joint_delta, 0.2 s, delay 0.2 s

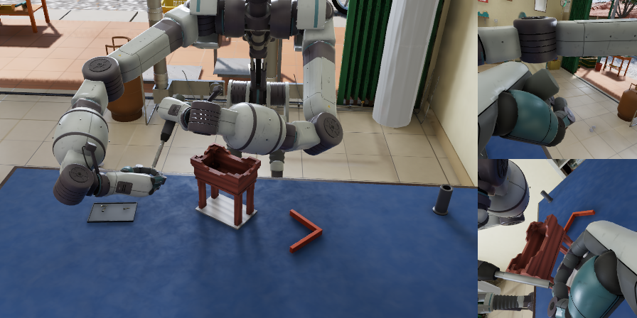R joints 105 37 -90 47 146 -111 -25, 715 -274 981, -93 17 -33, 25 94 -23, 0, tips 25 50 133, 28 66 134, 9 54 87. L joints 84 5 -51 85 114 -92 -15, 526 -223 1059, -72 -3 -69, 19 95 -24, 0, tips 47 -80 125, 30 -52 80, 8 -50 81. Torso joints 440. Base. Camera 1868 71 1803, -83 -7 -55, -8 100 0

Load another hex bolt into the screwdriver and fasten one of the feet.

R499505501511500505504501t500502499i500497498m500500500 L501501500502498501499500t496491494i501495489m500498495 B500500500
